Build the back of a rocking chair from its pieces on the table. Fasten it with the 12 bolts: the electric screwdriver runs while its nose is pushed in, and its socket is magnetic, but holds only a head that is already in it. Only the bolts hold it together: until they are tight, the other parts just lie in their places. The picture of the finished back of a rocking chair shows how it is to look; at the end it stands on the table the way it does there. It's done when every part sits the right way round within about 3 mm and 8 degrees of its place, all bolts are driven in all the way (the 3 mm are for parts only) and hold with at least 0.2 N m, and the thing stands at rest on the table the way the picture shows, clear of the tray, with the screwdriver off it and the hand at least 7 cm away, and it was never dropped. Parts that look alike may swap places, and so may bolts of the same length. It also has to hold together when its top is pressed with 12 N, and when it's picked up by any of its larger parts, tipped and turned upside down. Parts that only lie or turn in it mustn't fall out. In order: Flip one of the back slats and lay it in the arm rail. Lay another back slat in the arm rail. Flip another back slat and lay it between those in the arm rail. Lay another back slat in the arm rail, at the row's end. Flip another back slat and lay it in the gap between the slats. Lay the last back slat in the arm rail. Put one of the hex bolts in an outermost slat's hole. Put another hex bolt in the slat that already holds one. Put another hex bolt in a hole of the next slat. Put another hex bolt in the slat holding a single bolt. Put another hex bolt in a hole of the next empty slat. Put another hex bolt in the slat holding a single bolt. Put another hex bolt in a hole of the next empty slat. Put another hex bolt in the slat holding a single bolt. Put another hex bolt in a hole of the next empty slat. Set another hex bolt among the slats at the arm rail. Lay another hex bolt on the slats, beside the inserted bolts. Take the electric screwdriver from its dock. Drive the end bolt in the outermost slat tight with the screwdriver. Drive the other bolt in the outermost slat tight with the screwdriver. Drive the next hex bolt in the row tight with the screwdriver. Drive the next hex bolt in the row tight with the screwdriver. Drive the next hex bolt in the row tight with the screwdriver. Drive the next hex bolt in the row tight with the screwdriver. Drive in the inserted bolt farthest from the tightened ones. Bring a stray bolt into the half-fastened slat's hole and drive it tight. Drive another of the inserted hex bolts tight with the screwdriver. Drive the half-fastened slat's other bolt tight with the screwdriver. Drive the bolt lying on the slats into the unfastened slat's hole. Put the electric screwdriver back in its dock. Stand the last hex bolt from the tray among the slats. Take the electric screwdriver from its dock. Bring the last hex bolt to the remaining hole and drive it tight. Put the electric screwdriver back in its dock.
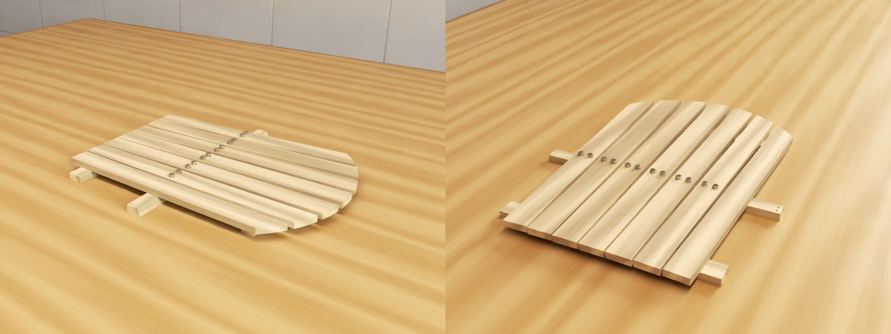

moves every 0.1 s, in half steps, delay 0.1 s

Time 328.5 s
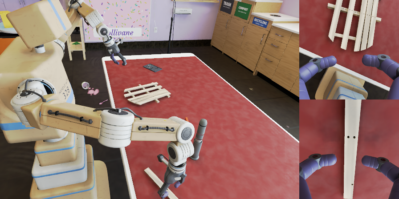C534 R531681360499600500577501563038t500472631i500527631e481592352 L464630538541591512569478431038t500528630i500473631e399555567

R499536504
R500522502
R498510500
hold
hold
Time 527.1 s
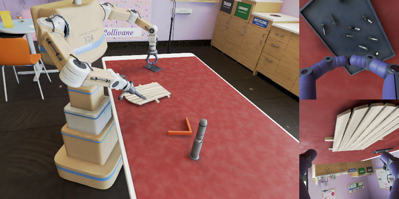C534 R491662511542565564428481566110t500436646i500563647e430591427 L517683668505600502404505472001t500509630i500491631e469584671

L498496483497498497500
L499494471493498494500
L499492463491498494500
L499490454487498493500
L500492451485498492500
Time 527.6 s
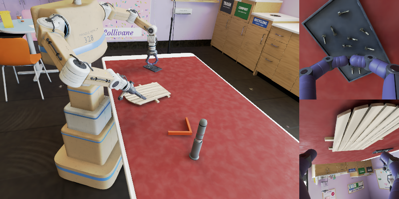C534 R491662511542565564428481566110t500436646i500563647e430591427 L517683664508600498405507470001t500509630i500491631e467584673

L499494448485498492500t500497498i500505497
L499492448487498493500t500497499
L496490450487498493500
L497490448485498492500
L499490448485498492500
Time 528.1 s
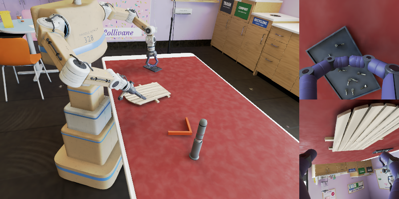C534 R491662511542565564428481566110t500436646i500563647e430591427 L518682651514598487406509467000t500507629i500494629e464584675

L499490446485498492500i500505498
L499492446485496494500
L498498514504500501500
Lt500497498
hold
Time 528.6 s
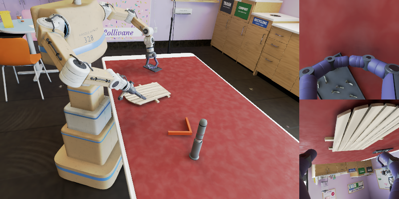C534 R491662511542565564428481566110t500436646i500563647e430591427 L518681640519596479407511465000t500507629i500494629e463584675

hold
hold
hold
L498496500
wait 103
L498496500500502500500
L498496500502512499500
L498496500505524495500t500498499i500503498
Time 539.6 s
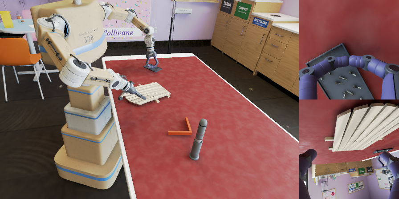C534 R491662511542565564428481566110t500436646i500563647e430591427 L518681643518596480407511466000t500507629i500494629e463584675

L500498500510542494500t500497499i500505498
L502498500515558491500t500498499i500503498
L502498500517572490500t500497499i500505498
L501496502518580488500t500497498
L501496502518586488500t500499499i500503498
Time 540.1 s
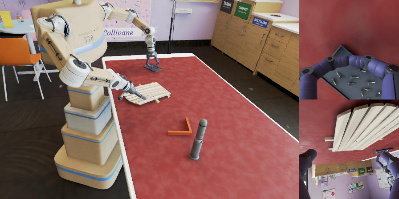C534 R491662511542565564428481566110t500436646i500563647e430591427 L519681643516597482402518509000t500507629i500494630e465584674

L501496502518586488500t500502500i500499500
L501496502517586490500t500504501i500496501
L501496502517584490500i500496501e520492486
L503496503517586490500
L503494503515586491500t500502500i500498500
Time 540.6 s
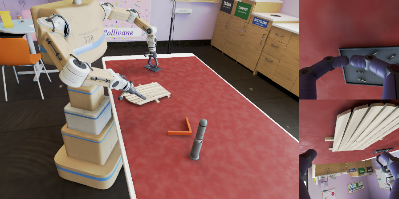C534 R491662511542565564428481566110t500436646i500563647e430591427 L520681645513598485440520578002t500510630i500491631e468583672

L502496500514586493500t500501500
L502496500514586493500t500501500i500498500
L503496503514588493500i500499500
L503496503512588493500
L501498502512588493500
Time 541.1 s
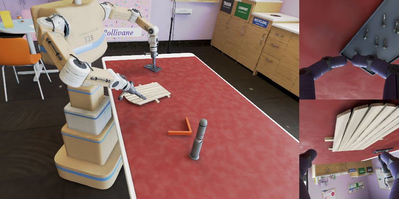C534 R491662511542565564428481566110t500436646i500563647e430591427 L522681645510599489515510598006t500512630i500489631e472582669

L501496502512586495500
L501496502512586495500
L503496503512586495500e521490483
L501498502511588497500
L504496501509586498500
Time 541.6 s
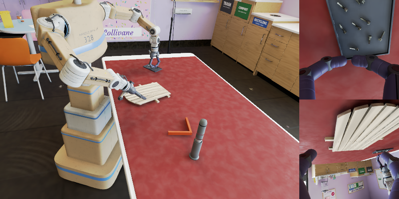C534 R491662511542565564428481566110t500436646i500563647e430591427 L523681646507599492582499557006t500512630i500489631e475580666

L503496503509588498500
L501496502509588498500
L501496502509586498500
L501496502508588500500
L503496503506590500500
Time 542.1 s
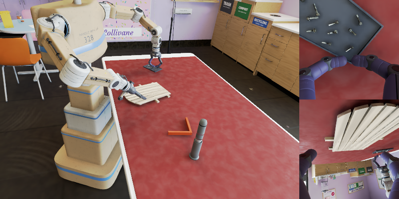C534 R491662511542565564428481566110t500436646i500563647e430591427 L524681647503600496598496481006t500512630i500489631e479578662

L503496503506586501500
L502496500506576501500
L500496500504566501500
L498496500502550500500
L498496500502530500500
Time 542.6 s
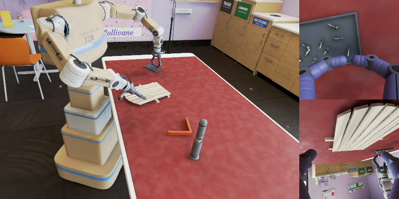C534 R491662511542565564428481566110t500436646i500563647e430591427 L525681648500600500564499423006t500512630i500489631e483576658

hold
L498496500500504500500
hold
hold
hold
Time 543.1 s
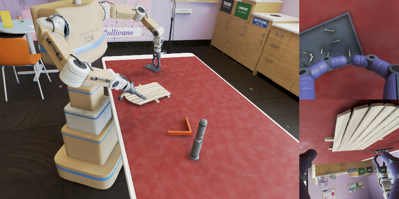C534 R491662511542565564428481566110t500436646i500563647e430591427 L525681648500600500548500412006t500512630i500489631e483576657

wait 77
L496506499500498500500
L496520499500492498500
L498526500500492498500
L498522500502494499500
L499516498
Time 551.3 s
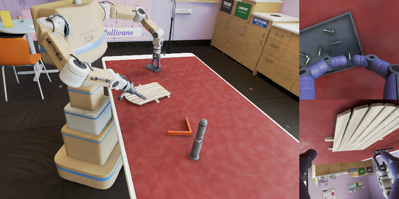C534 R491662511542565564428481566110t500436646i500563647e430591427 L525685648500600500551500414006t500512630i500489631e484579656

L497512497500498500500
L496506499
hold
hold
hold
hold
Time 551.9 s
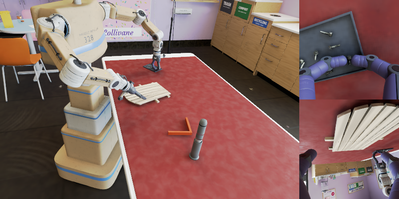C534 R491662511542565564428481566110t500436646i500563647e430591427 L525688648500600501553501415007t500512630i500489631e484581655

hold
hold
hold
Lt500501500
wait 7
L498496500
hold
hold
hold
hold
hold
Lt500499500
hold
hold
hold
hold
Lt500501500
hold
L498496500
hold
hold
hold
L499498498
hold
L499496498
Lt500500501
hold
hold
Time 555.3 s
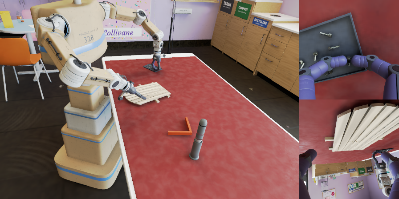C534 R491662511542565564428481566110t500436646i500563647e430591427 L525688648500600501553501415006t500512630i500489631e484581654

hold
hold
hold
Lt500501501
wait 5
Lt500497500i500504500
Lt500495500i500505500
Li500505500
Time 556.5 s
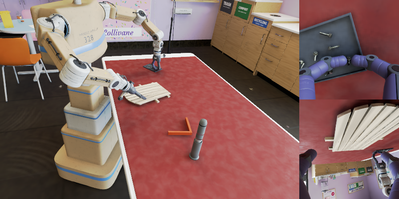C534 R491662511542565564428481566110t500436646i500563647e430591427 L525688648500600501553501415005t500511630i500489631e484581654

Lt500500499i500501499
Lt500499498i500503497
Li500504497
Lt500498499i500504498
hold
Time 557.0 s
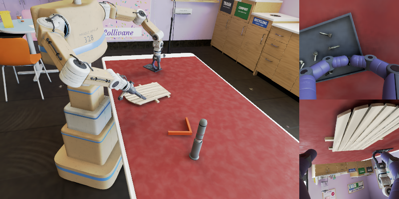C534 R491662511542565564428481566110t500436646i500563647e430591427 L525688648500600501553501415002t500509630i500491630e484581654

hold
hold
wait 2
L496494499t500497498i500505497
L496488499t500496498i500507497
L500480502
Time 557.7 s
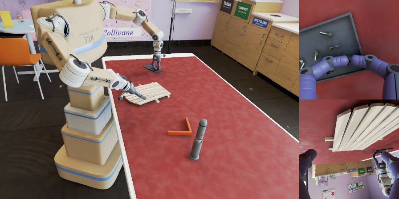C534 R491662511542565564428481566110t500436646i500563647e430591427 L525688648500600501553501415001t500509630i500492631e484581654

L505472505
L509472506i500507496
L507482504t500495497
L500492500
hold
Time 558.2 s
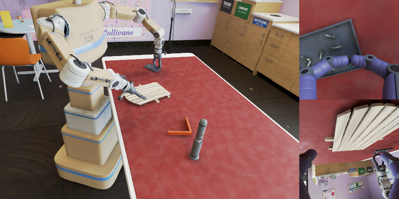C534 R491662511542565564428481566110t500436646i500563647e430591427 L527683649500600501553501415001t500510630i500492631e484578655

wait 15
L493504496
L485514492
L485518492
L491516496
L497508497
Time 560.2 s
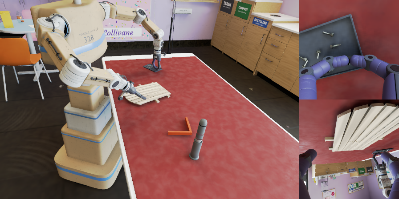C534 R491662511542565564428481566110t500436646i500563647e430591427 L526686648500600501553501415001t500509630i500492631e484580655

hold
hold
Lt500496498
hold
hold
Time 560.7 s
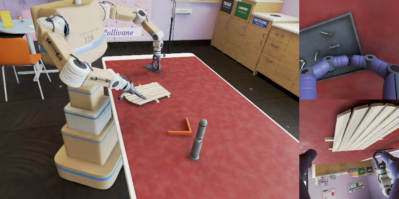C534 R491662511542565564428481566110t500436646i500563647e430591427 L525688648500600501553501415001t500509630i500492631e484581655

hold
Lt500497498i500505497
Lt500499499i500502499
Lt500501500i500499500
Lt500503500i500497500
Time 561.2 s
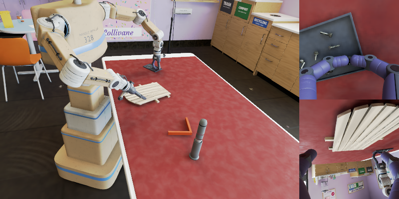C534 R491662511542565564428481566110t500436646i500563647e430591427 L525688648500600501553501415001t500510630i500492631e484581655

hold
Li500497500
hold
hold
L498490500
L496464501
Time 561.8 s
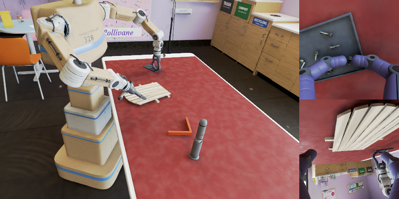C534 R491662511542565564428481566110t500436646i500563647e430591427 L525688648500600501553501415007t500513630i500489631e484581655

L496446501
L496458499
L496482499
hold
hold
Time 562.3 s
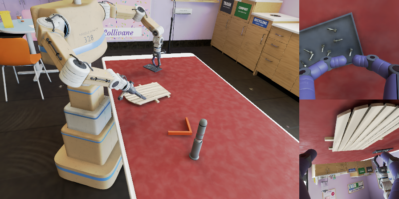C534 R491662511542565564428481566110t500436646i500563647e430591427 L525680648500600501553501415008t500513630i500488631e483576658

hold
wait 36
L498496500500502500500
L499498498497518497500
L497500495491538494500
L497498497491534496500
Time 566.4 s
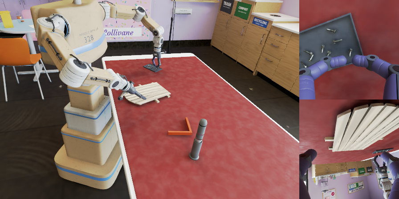C534 R491662511542565564428481566110t500436646i500563647e430591427 L525680648501600500548499413008t500513630i500488631e483576658

L496496499496516499500
hold
hold
hold
hold
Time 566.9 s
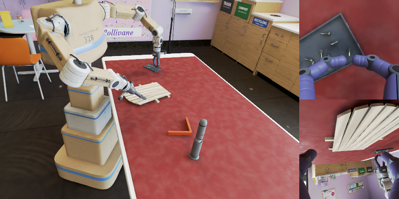C534 R491662511542565564428481566110t500436646i500563647e430591427 L525681648502600496534495406008t500513630i500488631e482576660

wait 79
L499508498
L499522498
L500526498
L500522498
L499516498
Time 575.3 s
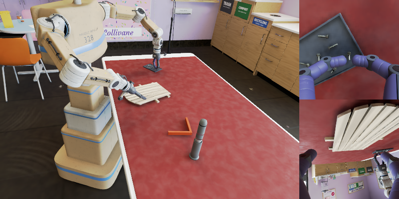C534 R491662511542565564428481566110t500436646i500563647e430591427 L525685648501600496534496406008t500513630i500488631e483578658

L498512500
L498506500
hold
hold
hold
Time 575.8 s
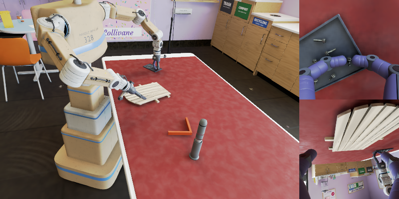C534 R491662511542565564428481566110t500436646i500563647e430591427 L526688648502600496534495406007t500512630i500488631e483581656

hold
Lt500499500
hold
hold
hold
Lt500501500
hold
hold
hold
hold
hold
hold
L497496497
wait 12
Lt500500501
hold
hold
hold
hold
hold
hold
hold
hold
hold
hold
Lt500500499
hold
hold
hold
Lt500500501
hold
hold
hold
hold
L496496499
Lt500501500
L497496497
hold
hold
hold
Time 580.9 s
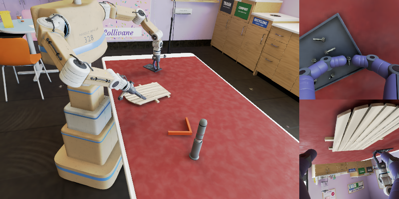C534 R491662511542565564428481566110t500436646i500563647e430591427 L525688647502600496534495406007t500512630i500488631e483581656

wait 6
Lt500499500
hold
hold
hold
Lt500495500i500505500
L496496499
Li500506500
Lt500500499i500502498
Li500503497
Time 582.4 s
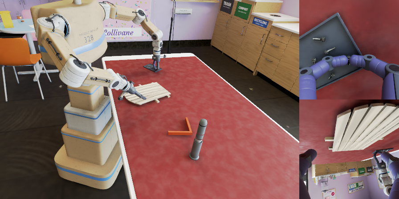C534 R491662511542565564428481566110t500436646i500563647e430591427 L525688647502600496534495406001t500508631i500491632e483581656

Lt500499498
Lt500497499i500503499
Li500503499
hold
Lt500498499i500504498
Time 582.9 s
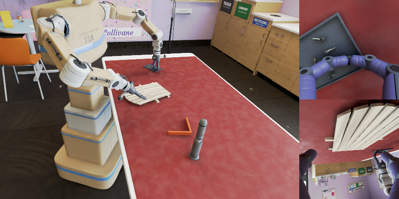C534 R491662511542565564428481566110t500436646i500563647e430591427 L525688647502600496534495406001t500509630i500491631e483581656

hold
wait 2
Lt500497498i500505498
L498490500t500496497i500507496
L498482500
L495478503
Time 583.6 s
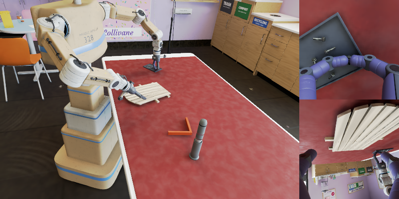C534 R491662511542565564428481566110t500436646i500563647e430591427 L525688647502600496534496406001t500509630i500491631e483580657

L494478509
hold
hold
L498496500
hold
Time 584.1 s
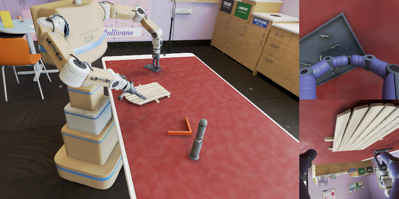C534 R491662511542565564428481566110t500436646i500563647e430591427 L525685649502600496534495406001t500509630i500491631e482578659

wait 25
L497496497498498500500
L496496493498494500500t500495497
L495496486497486497500
L497494481495476497500
L496494476492468498500
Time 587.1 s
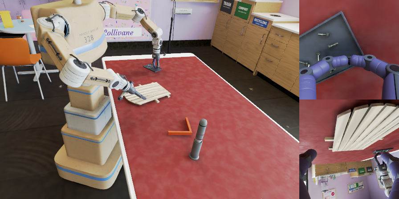C534 R491662511542565564428481566110t500436646i500563647e430591427 L525685647503600494539494408001t500509630i500491631e481578660

L496492468488462499500
L496492466488458499500
L496492466488458499500
L496494466488460499500
L497494464485458500500
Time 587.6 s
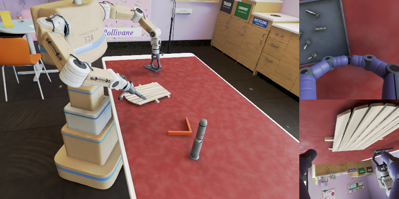C534 R491662511542565564428481566110t500436646i500563647e430591427 L525684640507599488565486425001t500509630i500491631e479579663

L496494466485458502500
L496492468485460502500
L496490466485460502500
L497490464485460502500
L495490464484458504500
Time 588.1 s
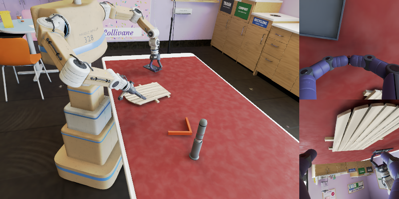C534 R491662511542565564428481566110t500436646i500563647e430591427 L525682630513597478589479460001t500509630i500491631e476581665

L496492466484460504500
L496492466482462506500
L497494464482460506500
L497494464482460506500
L497494464482462508500
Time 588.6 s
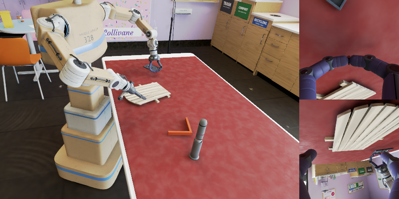C534 R491662511542565564428481566110t500436646i500563647e430591427 L525681621518594470598481499001t500509630i500491631e474583667

L497492464481462510500
L497492464481462510500e500504498
L494494466481462510500
L497492464481462510500
L497492464479464511500
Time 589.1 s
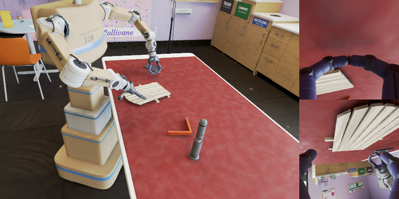C534 R491663511542565564428481566110t500436646i500563647e430591427 L524680612523589461593492536001t500509630i500491631e473585668

L496494466479464511500
L496494466481464512500
L497494464480464514500
L497494462478466513500
L497494462476466513500
